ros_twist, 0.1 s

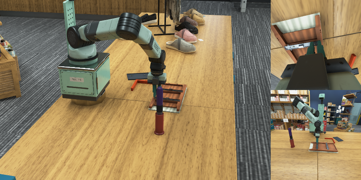R 392 22 54, 1 0 -100, -100 3 -1, 13. Camera 688 -1697 901, -21 88 -43, 97 23 -1

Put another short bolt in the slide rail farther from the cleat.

twist: {linear: {x: -0.106, y: 0.158, z: -0.001}, angular: {x: -0.47, y: -0.33, z: -0.14}}
gripper: {position: 0.013}
